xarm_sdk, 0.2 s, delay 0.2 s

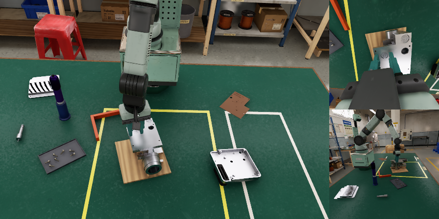R 436 -44 128, -7 -1 -100, -30 95 1, 28. Camera 1090 14 869, -72 4 -70, 1 100 5
arm.set_servo_cartesian([435.7, -43.9, 127.8, 179.4, -3.8, -162.6])
arm.set_gripper_position(256)

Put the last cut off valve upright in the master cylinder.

arm.set_servo_cartesian([436.5, -43.2, 147.6, 179.4, -3.8, -162.6])
